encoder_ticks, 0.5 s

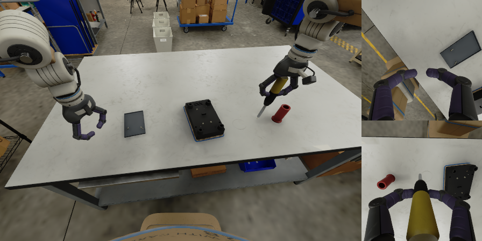R joints 117 20 -131 56 -75 39 28, 514 -329 211, 2 5 -100, -8 100 5, 22, tips 0 -21 129, 0 18 131. L joints 116 37 -118 104 -73 15 -47, 399 290 151, 0 0 -100, 93 -37 0, 17, tips 0 17 130, 0 -16 131. Torso joints 463. Base. Head 0 50. Camera 103 0 567, 64 0 -77, 0 -100 0
3385,2281,556,2680,1200,2492,2363,22,0,-21,129,0,18,131,3366,2467,707,3232,1219,2222,1512,17,0,17,130,0,-16,131,463,0,0,2048,2049,2617

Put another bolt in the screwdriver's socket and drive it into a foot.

3387,2284,558,2684,1199,2490,2364,7,0,-2,117,0,-11,111,3366,2467,707,3232,1218,2222,1513,17,0,17,130,0,-16,130,463,1,1,2239,2049,2617
